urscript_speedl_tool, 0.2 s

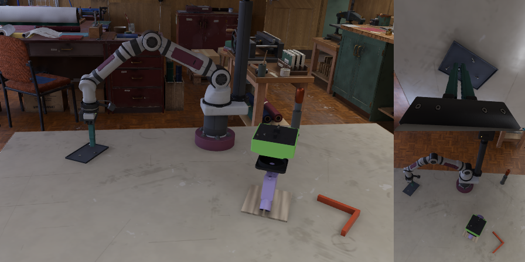R -393 641 1311, -2 100 2, 9 2 -100, 6. Camera 674, 1 40 92, 100 -3 0

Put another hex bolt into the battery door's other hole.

speedl(in_tool([0.017, 0.149, -0.078, 0.15, -0.15, -0.73]), a=5)
rq_move(255)
